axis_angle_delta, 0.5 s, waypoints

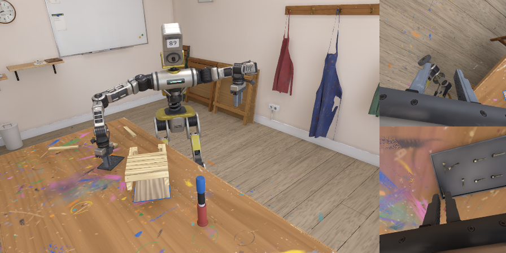R 454 -473 39, 0 0 -100, -86 51 0, 11. L 380 332 283, 0 0 -100, 69 -72 0, 46. Base. Camera 1863 -213 868, -90 15 -42, 19 98 -6

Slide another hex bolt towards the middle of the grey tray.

right position: -0.1 0.4 -1.9; rotation: -0.53 -0.83 0.16 0.1; gripper: 1.1
left position: 0.0 0.0 0.0
